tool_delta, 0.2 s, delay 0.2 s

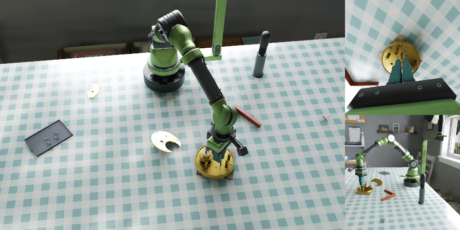R 148 1142 791, 0 100 3, -64 2 -77, 8. Camera 1974, 0 76 65, 100 0 0

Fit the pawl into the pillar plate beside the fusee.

R501500512500500501501
